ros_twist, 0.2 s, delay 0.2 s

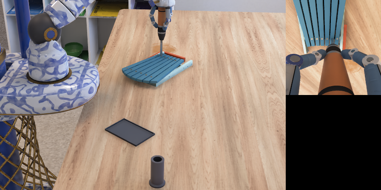R 446 452 178, -5 -3 -100, -43 90 -1, 29, tips 0 -24 146, 20 13 146, -17 10 145. Base. Camera 501 -1493 903, -6 87 -48, 100 7 0

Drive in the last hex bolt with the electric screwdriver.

twist: {linear: {x: 0.001, y: 0.002, z: -0.010}, angular: {x: 0.00, y: 0.00, z: 0.00}}
gripper: {position: 0.014}
thumb: {thumb_x: 0.000, thumb_y: 0.000, thumb_z: 0.000}
index: {index_x: 0.000, index_y: 0.000, index_z: 0.000}
middle: {middle_x: 0.000, middle_y: 0.000, middle_z: 0.000}
cmd_vel: {linear: {x: 0.000, y: 0.000}, angular: {z: 0.00}}
